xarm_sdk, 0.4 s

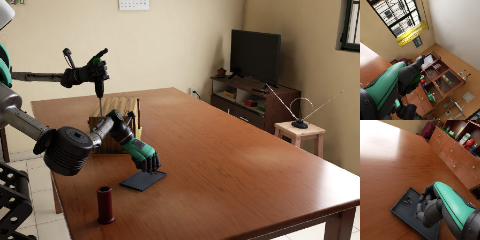R 534 -133 24, 13 12 -98, 69 -72 0, 0, tips 17 37 106, 18 57 108, 7 44 74, -10 40 66, -21 40 59. L 435 99 365, -9 -97 21, -99 6 -16, 0, tips 66 -95 79, 21 -37 81, 6 -28 70, -10 -29 70, -29 -44 75. Base. Camera 156 -1243 582, 39 87 -30, 91 -41 0
right.set_servo_cartesian([534.1, -133.1, 24.5, 179.8, -10.2, 44.0])
right.set_gripper_position(0)
right.move_thumb(17.3, 36.7, 106.1)
right.move_index(18.4, 57.4, 107.9)
right.move_middle(6.7, 43.7, 73.7)
right.move_ring(-9.9, 39.8, 66.1)
right.move_little(-21.1, 39.6, 59.3)
left.set_servo_cartesian([435.4, 98.9, 364.6, -36.8, -74.7, 122.6])
left.set_gripper_position(0)
left.move_thumb(66.5, -94.7, 79.0)
left.move_index(21.3, -36.8, 81.5)
left.move_middle(5.7, -28.2, 70.3)
left.move_ring(-10.4, -29.1, 70.2)
left.move_little(-28.6, -43.5, 75.5)
base.move(0.0, 0.0, 0.0)

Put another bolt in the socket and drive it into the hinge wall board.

right.set_servo_cartesian([534.5, -133.0, 24.2, 179.8, -10.1, 44.0])
right.move_index(18.2, 57.2, 107.8)
right.move_middle(6.6, 43.7, 73.9)
right.move_ring(-10.0, 39.7, 66.1)
right.move_little(-20.8, 39.6, 59.4)
left.set_servo_cartesian([437.3, 100.3, 359.7, -34.7, -74.4, 120.7])
left.move_thumb(64.0, -95.6, 79.8)
left.move_index(21.3, -36.5, 79.2)
left.move_middle(5.5, -30.3, 65.6)
left.move_ring(-10.6, -30.4, 66.5)
left.move_little(-28.7, -43.3, 74.7)
base.move(-0.1, 0.0, 0.0)
